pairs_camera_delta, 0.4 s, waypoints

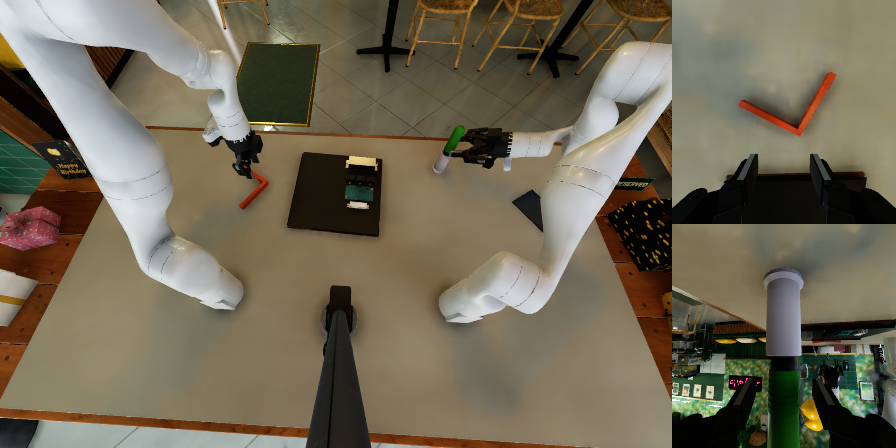R 396 -255 887, -90 -10 42, -30 85 -43, 60. L -258 -179 833, 0 44 90, 14 -89 44, 55. Camera 805, 0 -45 -89

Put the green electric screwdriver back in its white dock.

R: position x=+40 y=+4 z=-19 | L: position x=+0 y=+0 z=+0 rotation rx=+0.0 ry=+0.0 rz=+0.0
